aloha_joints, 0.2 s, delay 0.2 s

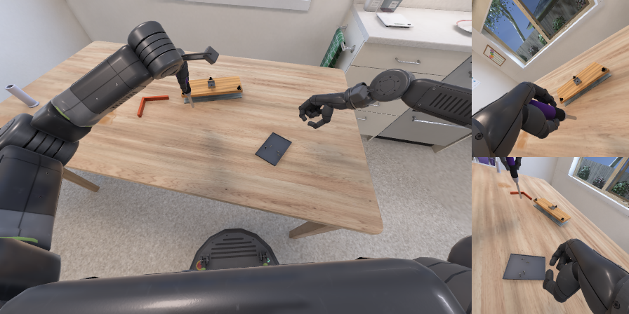R joints 112 71 -116 104 113 -41 -2, 482 -270 154, -13 28 -95, 87 49 2, 2, tips 17 35 106, 18 59 107, 6 43 74, -10 40 66, -22 39 60. L joints 81 32 -63 105 31 -93 62, 594 132 251, 28 8 -96, -95 -10 -29, 22, tips 15 -26 124, 24 -63 125, 6 -64 125, -10 -43 56, -22 -42 51. Torso joints 242. Base. Head -3 53. Camera 109 -6 556, 53 -3 -85, -6 -100 0
[1.420, 0.550, -1.101, 1.828, 0.543, -1.627, 1.085, 0.23, 0.015, -0.026, 0.124, 0.024, -0.063, 0.125, 0.006, -0.064, 0.125, -0.010, -0.043, 0.056, -0.022, -0.042, 0.051, 1.959, 1.232, -2.022, 1.813, 1.964, -0.715, -0.030, 0.02, 0.017, 0.035, 0.106, 0.018, 0.059, 0.107, 0.006, 0.043, 0.074, -0.010, 0.040, 0.066, -0.022, 0.039, 0.060, 0.242, 0.000, 0.000, 0.000, -0.059, 0.922]

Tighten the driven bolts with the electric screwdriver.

[1.506, 0.561, -1.001, 1.709, 0.858, -1.783, 0.952, 0.08, 0.018, -0.053, 0.115, 0.022, -0.053, 0.122, 0.006, -0.055, 0.122, -0.010, -0.043, 0.056, -0.021, -0.041, 0.052, 1.962, 1.234, -2.022, 1.815, 1.962, -0.717, -0.026, 0.01, 0.018, 0.035, 0.106, 0.018, 0.059, 0.107, 0.006, 0.043, 0.074, -0.010, 0.040, 0.066, -0.021, 0.039, 0.060, 0.242, 0.000, 0.000, 0.000, -0.059, 0.922]
